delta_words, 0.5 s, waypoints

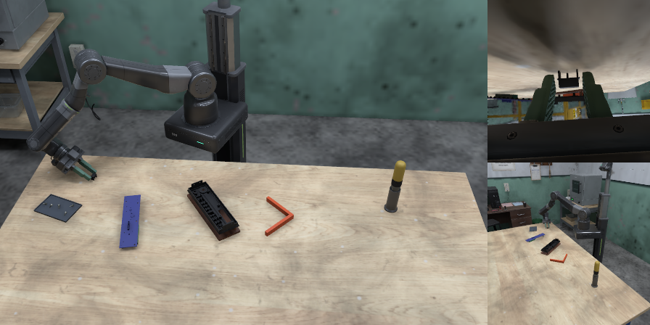R -626 1326 1544, 77 57 -28, 34 0 94, 29. Base. Camera 1344, -1 64 77, 100 2 0

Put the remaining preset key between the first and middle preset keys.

R up 5 tipaway 0 close 29 B500500500
